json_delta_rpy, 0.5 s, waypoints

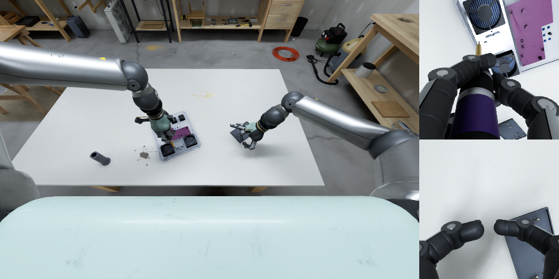R 481 -173 93, 0 38 -92, 91 38 16, 9, tips 0 -14 129, 23 102 129, 0 12 130, -23 103 129. L 472 191 196, 6 -4 -100, 100 -1 6, 24, tips 0 9 144, 23 -2 147, 0 -33 146, -23 10 140. Base. Head 0 60. Camera 122 1 748, 50 0 -87, 0 -100 0

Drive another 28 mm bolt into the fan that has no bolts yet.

{"right": {"position": {"x": 27.1, "y": -13.0, "z": -6.4}, "rotation": {"roll": -9.8, "pitch": -10.5, "yaw": 40.5}, "thumb": {"thumb_x": 0.0, "thumb_y": 0.1, "thumb_z": 0.1}, "index": {"index_x": 0.0, "index_y": 0.2, "index_z": 0.3}, "middle": {"middle_x": 0.0, "middle_y": -0.2, "middle_z": -0.1}, "ring": {"ring_x": 0.0, "ring_y": -0.6, "ring_z": 0.3}}, "left": {"position": {"x": -4.0, "y": 14.0, "z": -7.9}, "rotation": {"roll": 0.0, "pitch": 0.5, "yaw": 0.4}, "grip": 0.07, "thumb": {"thumb_x": 0.0, "thumb_y": -18.0, "thumb_z": -10.0}, "index": {"index_x": 0.0, "index_y": 1.0, "index_z": -1.1}, "middle": {"middle_x": 0.0, "middle_y": 26.9, "middle_z": -8.8}, "ring": {"ring_x": 0.0, "ring_y": 0.9, "ring_z": -0.4}}, "base": {"forward": 0.0, "left": -0.1, "turn_left": 0.0}}
